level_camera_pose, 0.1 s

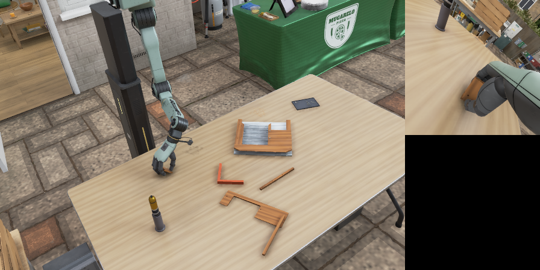R -317 1312 1354, -4 100 -3, -78 -5 -63, 33, tips 19 33 147, 27 82 149, 5 87 149, -16 84 146. Base. Camera 1331, -6 63 78, 100 10 0
R421828588496600497422495437033t500500500i500500500m500500500r500500500 B500500500

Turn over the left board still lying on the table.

R422828589496600497422495437021t501508499i500495500m500496500r500496500
